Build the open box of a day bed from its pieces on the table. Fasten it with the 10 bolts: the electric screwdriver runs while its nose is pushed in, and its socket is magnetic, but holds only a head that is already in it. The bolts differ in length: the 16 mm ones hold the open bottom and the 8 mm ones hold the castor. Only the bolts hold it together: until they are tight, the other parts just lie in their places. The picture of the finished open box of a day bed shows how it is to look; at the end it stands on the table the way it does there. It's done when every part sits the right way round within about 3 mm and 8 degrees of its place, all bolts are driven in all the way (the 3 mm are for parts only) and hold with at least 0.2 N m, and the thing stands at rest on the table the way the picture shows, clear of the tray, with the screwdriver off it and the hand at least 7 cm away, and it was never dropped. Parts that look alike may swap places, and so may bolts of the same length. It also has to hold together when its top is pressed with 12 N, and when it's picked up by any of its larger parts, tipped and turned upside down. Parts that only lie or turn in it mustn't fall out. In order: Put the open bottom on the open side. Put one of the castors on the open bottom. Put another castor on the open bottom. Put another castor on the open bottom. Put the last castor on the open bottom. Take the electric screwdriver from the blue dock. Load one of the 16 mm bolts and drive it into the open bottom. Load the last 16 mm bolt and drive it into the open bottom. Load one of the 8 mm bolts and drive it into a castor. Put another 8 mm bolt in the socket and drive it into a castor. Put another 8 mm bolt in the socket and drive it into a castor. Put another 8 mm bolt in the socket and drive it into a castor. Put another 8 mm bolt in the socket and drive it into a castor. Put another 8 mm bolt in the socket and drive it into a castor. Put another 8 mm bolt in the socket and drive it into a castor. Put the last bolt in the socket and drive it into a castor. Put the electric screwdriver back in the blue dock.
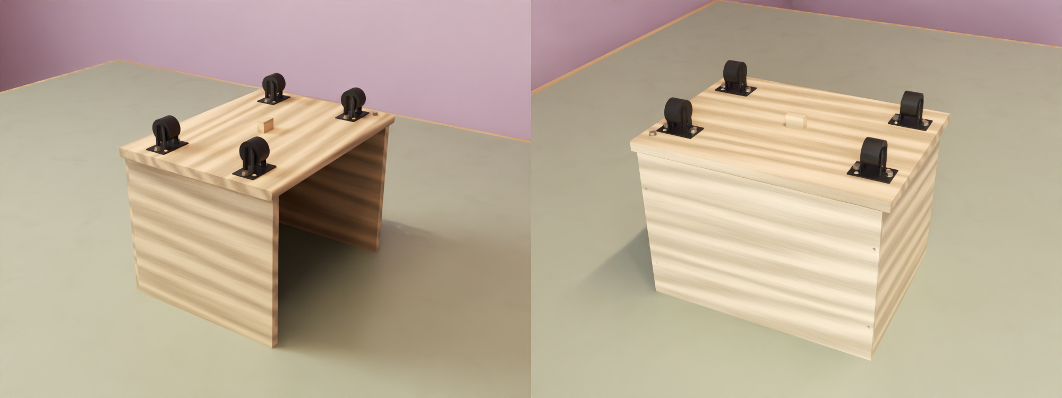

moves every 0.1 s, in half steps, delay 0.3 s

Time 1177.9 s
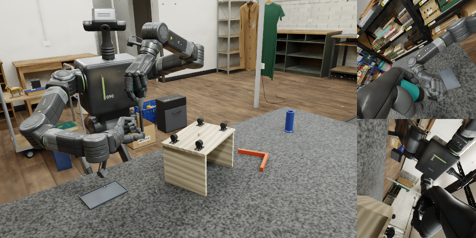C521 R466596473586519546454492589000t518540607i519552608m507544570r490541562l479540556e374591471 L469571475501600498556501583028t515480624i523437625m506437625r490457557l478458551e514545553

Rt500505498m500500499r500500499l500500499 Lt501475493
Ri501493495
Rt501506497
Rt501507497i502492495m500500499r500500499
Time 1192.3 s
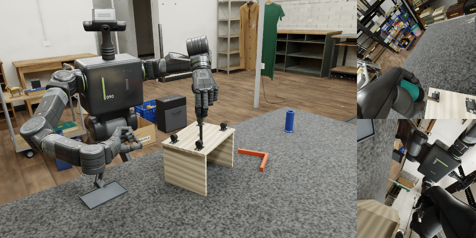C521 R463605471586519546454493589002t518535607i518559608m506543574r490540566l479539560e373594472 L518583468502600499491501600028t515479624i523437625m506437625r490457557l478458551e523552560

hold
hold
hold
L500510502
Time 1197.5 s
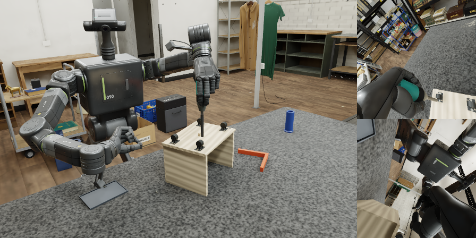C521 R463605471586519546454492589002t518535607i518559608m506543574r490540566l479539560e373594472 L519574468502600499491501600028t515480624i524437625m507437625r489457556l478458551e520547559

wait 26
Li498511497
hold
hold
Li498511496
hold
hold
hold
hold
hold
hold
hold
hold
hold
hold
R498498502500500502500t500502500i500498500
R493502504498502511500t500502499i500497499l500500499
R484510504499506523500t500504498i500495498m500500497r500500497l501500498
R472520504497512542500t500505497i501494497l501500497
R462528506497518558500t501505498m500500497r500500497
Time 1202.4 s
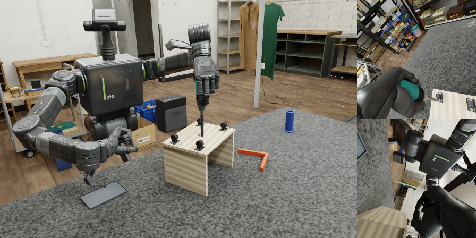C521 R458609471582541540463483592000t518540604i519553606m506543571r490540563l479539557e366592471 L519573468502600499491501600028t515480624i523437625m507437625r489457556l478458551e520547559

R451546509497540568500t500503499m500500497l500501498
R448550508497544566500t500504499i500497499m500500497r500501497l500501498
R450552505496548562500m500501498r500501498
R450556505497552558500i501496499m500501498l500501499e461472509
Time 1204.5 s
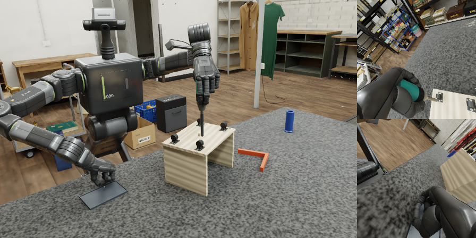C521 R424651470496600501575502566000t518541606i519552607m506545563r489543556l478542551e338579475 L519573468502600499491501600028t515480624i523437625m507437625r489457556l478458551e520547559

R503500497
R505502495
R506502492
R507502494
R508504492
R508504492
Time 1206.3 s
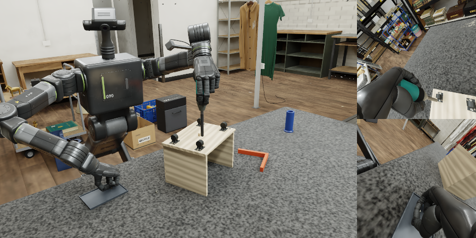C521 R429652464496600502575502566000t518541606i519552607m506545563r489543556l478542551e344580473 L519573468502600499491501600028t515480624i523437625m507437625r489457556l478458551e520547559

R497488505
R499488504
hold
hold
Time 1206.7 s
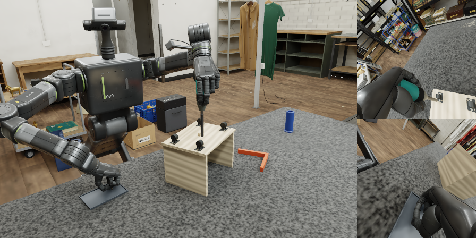C521 R430651464496600502575502566000t518541606i519552607m506545563r489543556l478542551e344580473 L519573468502600499491501600028t515480624i523437625m507437625r489457556l478458551e520547559

hold
hold
hold
R499494504t501505497i501496498m500500501r500500501l500500501
R497490507t500502499i500499499m500500502r501498503l501499503
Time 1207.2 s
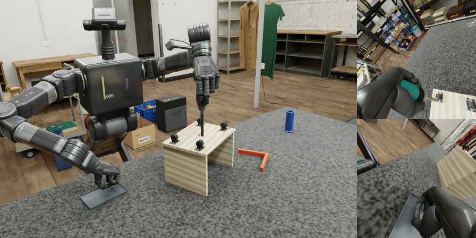C521 R430650464496600501575502566000t518541606i519552607m506545563r489543556l478542551e344580473 L519573468502600499491501600028t515480624i523437625m507437625r489457556l478458551e520547559

R494482510t500496500i499505500m500500506r500498505l501498507
R492474510t500495501i499506501m500499506r500498508l500498505
R492470510t500494501i499506501m500499505l500499503
R494474510m500500503r500500504l500500502
R496484509t500498500m500500502r500500502
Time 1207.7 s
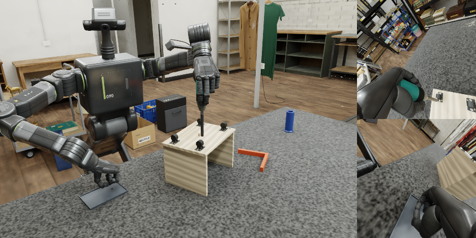C521 R429648465496600501575502566000t517540606i519555607m506545567r490541560l479540556e343579473 L519573468502600499491501600028t515480624i523437625m507437625r489457556l478458551e520547559

R497490505m500500502l501500502
R498496502500502500500m500500502 Li499510497
Rm500500502
Rm500500502
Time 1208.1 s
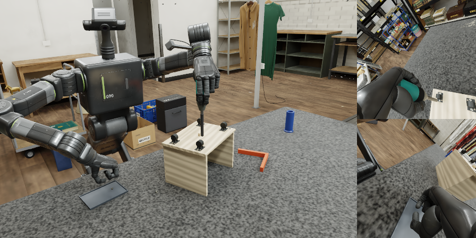C521 R428644466496600501575502566002t517535607i518559608m506544571r490540566l478539558e341577473 L519573468502600499491501600028t515480624i523437625m507437625r489457556l478458551e520547559

hold
Rm500500501
hold
hold
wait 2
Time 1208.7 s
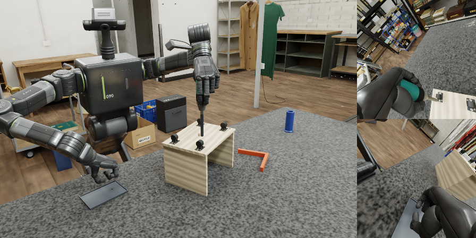C521 R428644466496600502575502566002t517535607i518560608m506544574r490540566l479539559e340577474 L519573468502600499491501600028t515480624i524437625m507437625r489457556l478458551e520547559

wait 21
Li498511497
hold
hold
Li498511496
hold
R500496502498498500500 Lt501474492
R500494502493490497500
R501492504484480493500
R499488504473464488500
R495486503462450484500 Lt501474493
R493486504455440482500
R493488504452436480500e483488506
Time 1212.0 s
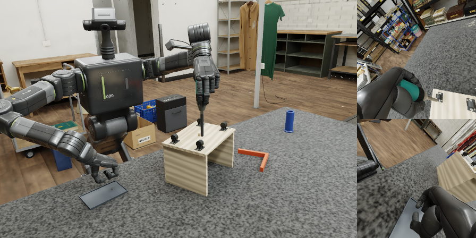C521 R428644466497600497571504570002t517535607i518560608m506544574r490540566l479539559e340577474 L519573468502600499491501600028t515480624i524437625m507437625r489457556l478458551e520547559

R493490504455434482500
R492490502455434483500
R492490500456436485500
R492490500458436485500
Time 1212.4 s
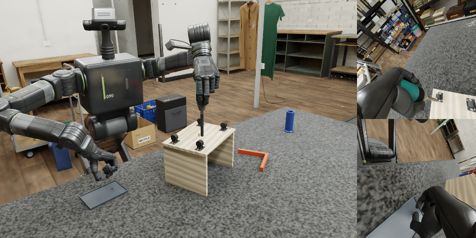C521 R428641466515595472544519588002t517535607i518560608m506544574r490540566l479539559e337575475 L519573468502600499491501600028t515480624i524437625m507437625r489457556l478458551e520547559

R492490500458436487500
R493490497459436489500
R495488495459436491500
R494488493459436493500
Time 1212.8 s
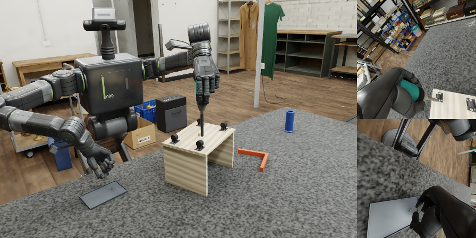C521 R428639466540581458507543590002t517535607i518560608m506544574r490540566l479539559e333574477 L519573468502600499491501600028t515480624i524437625m507437625r489457556l478458551e520547559

R495490495459436493500
R495492495459436493500e485492507
R497492495460434495500
R498492492460434497500
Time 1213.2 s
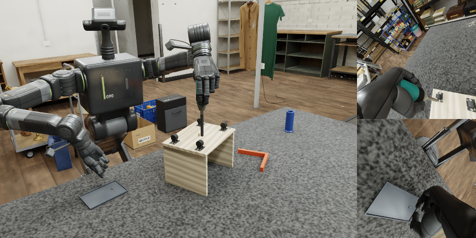C521 R427636466563566460476566571002t517535607i518560608m506544574r490540566l479539559e329574479 L519573468502600499491501600028t515480624i524437625m507437625r489457556l478458551e520547559

R498494492461434499500
R498498492461434499500
R496498493461434499500
R498496490459434501500
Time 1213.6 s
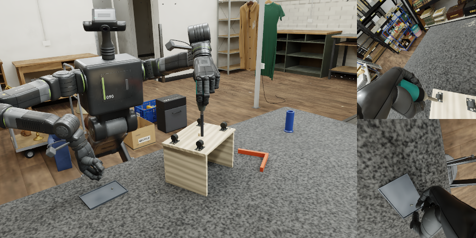C521 R427635466580555475455582536002t517535607i518560608m506544574r490540566l479539559e326573480 L519573468502600499491501600028t515480624i524437625m507437625r489457556l478458551e520547559

R500498492460434503500
R502500491460434503500
R501502494460434505500e500494500
R501502494460434505500
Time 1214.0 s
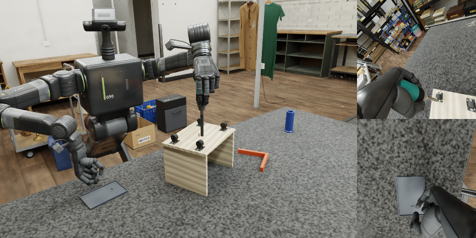C521 R425635465586551499450586492002t517535607i518560608m506544574r490540566l479539559e324573481 L519573468502600499491501600028t515480624i524437625m507437625r489457556l478458551e520547559

R503500495461434507500
R503504495461434507500
R503504493459434509500
R503504493459434509500
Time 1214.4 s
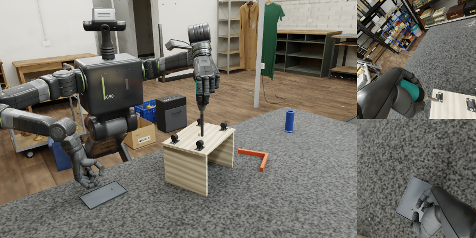C521 R424636464580556522461577450002t517535607i518560608m506544574r490540566l479539559e324572482 L519573468502600499491501600028t515480624i524437625m507437625r489457556l478458551e520547559

R503504497459436511500
R505502497458436512500
R506502499458436514500e512492491
R504504499458436514500
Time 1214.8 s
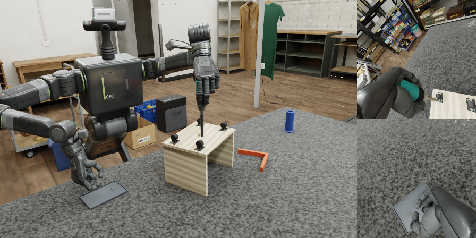C521 R423639462563568538486558419002t517535607i518560608m506544574r490540566l479539559e325573481 L519573468502600499491501600028t515480624i524437625m507437625r489457556l478458551e520547559

R504504501458438516500
R505506503456438516500
R505506503457438518500
R503508503457440518500
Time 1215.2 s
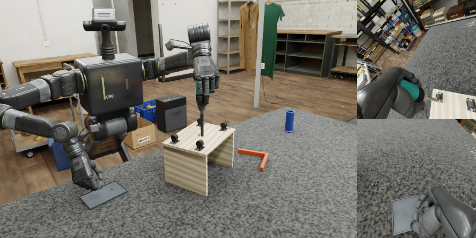C521 R423641461539583539520534408002t517535607i518560608m506544574r490540566l479539559e327572480 L519573468502600499491501600028t515480624i524437625m507437625r489457556l478458551e520547559

R505508503457442518500
R503510503461446517500
R503510503471458515500
R500508502479472509500
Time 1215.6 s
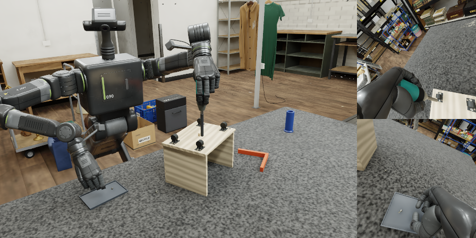C521 R422643459515596525554513417002t517535607i518560608m506544574r490540566l479539559e329572479 L519573468502600499491501600028t515480624i524437625m507437625r489457556l478458551e520547559

Lt502474493
R499500504496496501500
hold
hold
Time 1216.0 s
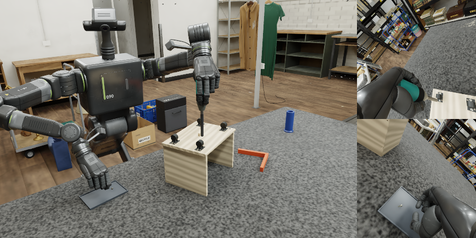C521 R423645458501600507576503435002t517535607i518560608m506544574r490540566l479539559e330572478 L519573468502600499491501600028t515480624i524437625m507437625r489457556l478458551e520547559

hold
hold
hold
hold
hold
hold
hold
hold
hold
hold
hold
hold
Lt501474493
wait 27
R500494502
R503488503500496500500
R508480508500488500500e503486497
R516476515500476500500
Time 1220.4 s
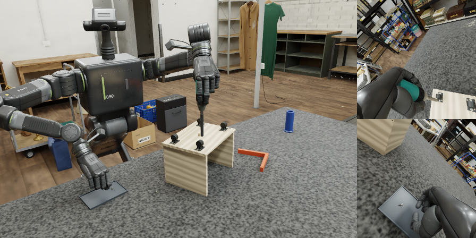C521 R423645458501600505577503436002t517535607i518560608m506544574r490540566l479539559e330572478 L519573468502600499491501600028t515480624i524437625m507437625r489457556l478458551e520547559

R521480520500466500500
R525492521500460500500
R522506517500464500500
R515518511500476500500
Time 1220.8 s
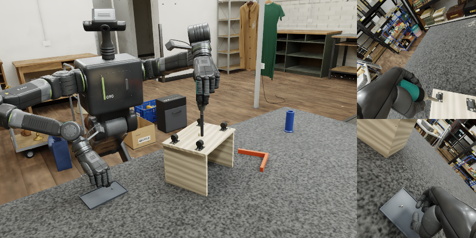C521 R424642459500600505581503442002t517535607i518560608m506544574r490540566l479539559e331570477 L519573468502600499491501600028t515480624i524437625m507437625r489457556l478458551e520547559

R508520506
R503518505
R501510506
R500504502
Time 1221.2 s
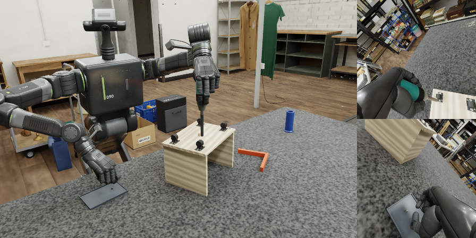C521 R428643461499600505592503461002t517535607i518560608m506544574r490540566l479539559e333570476 L519573468502600499491501600028t515480624i524437625m507437625r489457556l478458551e520547559

hold
hold
hold
hold
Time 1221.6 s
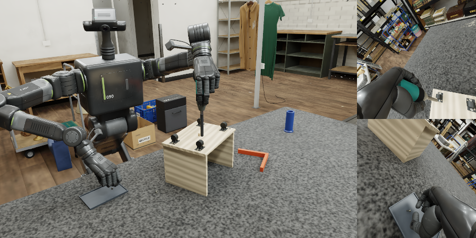C521 R429646462499600505593503462002t517535607i518560608m506544574r490540566l479539559e334571476 L519573468502600499491501600028t515480624i524437625m507437625r489457556l478458551e520547559

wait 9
R501498504498498500500
R502504508498496500500
R505510515500494500500
R506516519500494500500
R506518517500494500500
R503518512
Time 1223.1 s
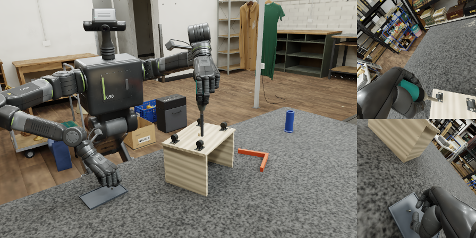C521 R429646462499600505593503463002t517535607i518560608m506544574r490540566l479539559e334571476 L519573468502600499491501600028t515480624i524437625m507437625r489457556l478458551e520547559

R501516506
R498510502
R500504502
hold
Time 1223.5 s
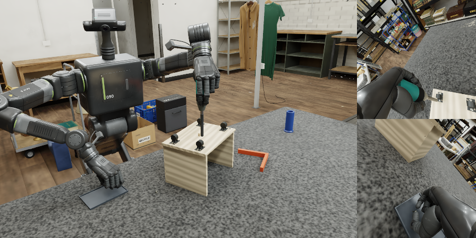C521 R430650464499600505594503467002t517535607i518560608m506544574r490540566l479539559e336573475 L519573468502600499491501600028t515480624i524437625m507437625r489457556l478458551e520547559

hold
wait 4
R500500502
Rt500501500i500498500
Rt500504500i501495500
